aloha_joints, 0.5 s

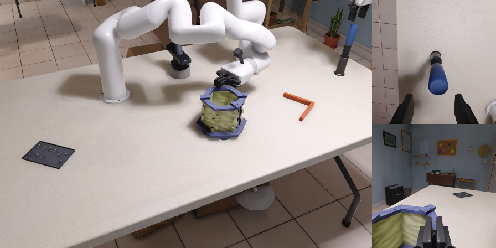R joints 55 63 29 71 -66 142 151, 362 8 914, 34 -94 4, -94 -34 4, 6. L joints -5 -11 -48 115 -8 72 -44, 305 697 1045, 0 0 -100, 10 -99 0, 56. Camera 1307 -566 1572, -72 33 -62, 42 91 0
[-0.082, -0.193, -0.835, 2.015, -0.148, 1.255, -0.760, 0.63, 0.962, 1.101, 0.505, 1.235, -1.158, 2.472, 2.627, 0.07]

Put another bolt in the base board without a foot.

[-0.082, -0.193, -0.835, 2.015, -0.148, 1.255, -0.759, 0.63, 0.963, 1.107, 0.504, 1.232, -1.156, 2.469, 2.630, 0.00]
